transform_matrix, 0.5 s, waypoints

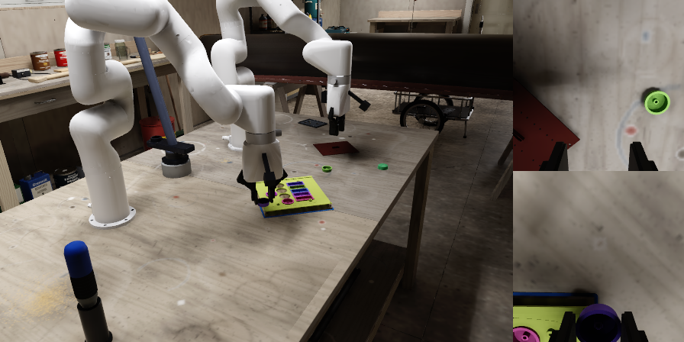R 434 -131 76, 0 0 -100, -73 -68 0, 34. L 455 331 134, 0 0 -100, 0 -100 0, 46. Camera 950 -951 555, -50 77 -39, 85 53 -4
right matrix: 0.680 -0.733 0.001 0.434 -0.733 -0.680 0.001 -0.131 0.000 -0.001 -1.000 0.076; gripper: 0.034
left matrix: 1.000 0.002 -0.001 0.455 0.002 -1.000 -0.003 0.331 -0.002 0.003 -1.000 0.134; gripper: 0.046

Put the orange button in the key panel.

right matrix: 0.847 -0.532 0.008 0.435 -0.532 -0.847 0.001 -0.029 0.006 -0.005 -1.000 0.077; gripper: 0.024
left matrix: 1.000 0.000 -0.002 0.455 0.000 -1.000 -0.003 0.331 -0.002 0.003 -1.000 0.134
